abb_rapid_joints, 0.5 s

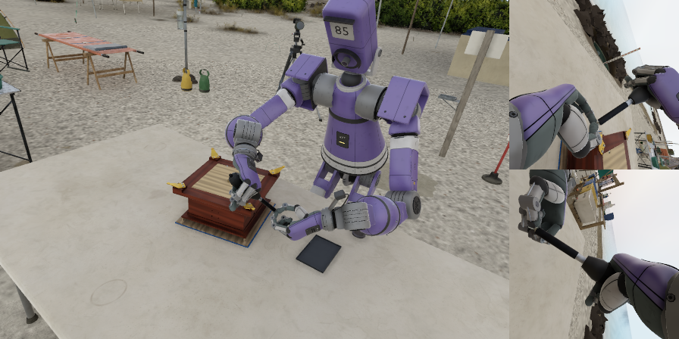R joints 85 16 -45 82 42 -56 -39, 695 -3 255, 66 -9 -74, 30 94 15, 0, tips 12 51 117, 20 32 117, 7 40 72, -10 38 69. L joints 50 22 -15 92 80 -59 62, 568 44 199, -7 -100 -3, -87 5 50, 0, tips 18 -38 106, 19 -51 108, 7 -44 68, -10 -41 61. Torso joints 424. Base. Camera 1230 440 763, -71 -51 -49, -62 78 7
T_ROB_R: MoveAbsJ [85.4,16.2,-45.0,82.1,41.6,-56.4,-38.5], vmax, fine, tool0;
T_ROB_R: g_MoveTo 0.0;
T_ROB_R: Set_thumb [11.9,50.9,117.2];
T_ROB_R: Set_index [20.3,31.6,116.6];
T_ROB_R: Set_middle [6.5,40.4,71.6];
T_ROB_R: Set_ring [-9.8,38.4,68.8];
T_ROB_L: MoveAbsJ [50.5,22.4,-14.9,92.2,79.6,-59.0,62.0], vmax, fine, tool0;
T_ROB_L: g_MoveTo 0.0;
T_ROB_L: Set_thumb [18.1,-38.3,105.9];
T_ROB_L: Set_index [19.4,-50.9,107.8];
T_ROB_L: Set_middle [6.7,-43.8,68.2];
T_ROB_L: Set_ring [-9.9,-41.4,60.7];
Set_torso [424.3];
Set_base [0.0,0.0,0.0];

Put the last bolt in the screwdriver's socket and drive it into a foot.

T_ROB_R: MoveAbsJ [85.5,16.2,-44.9,82.2,41.8,-56.6,-38.5], vmax, fine, tool0;
T_ROB_R: Set_thumb [28.7,68.6,107.6];
T_ROB_R: Set_index [22.3,23.6,111.6];
T_ROB_R: Set_middle [6.8,40.8,69.0];
T_ROB_R: Set_ring [-9.8,39.2,64.9];
T_ROB_L: MoveAbsJ [50.9,22.1,-15.1,91.6,79.5,-58.9,61.8], vmax, fine, tool0;
T_ROB_L: Set_thumb [17.7,-39.9,105.1];
T_ROB_L: Set_index [20.0,-48.6,106.4];
T_ROB_L: Set_middle [6.6,-43.8,68.1];
T_ROB_L: Set_ring [-9.9,-41.1,61.2];
Set_base [0.0,-0.2,0.0];
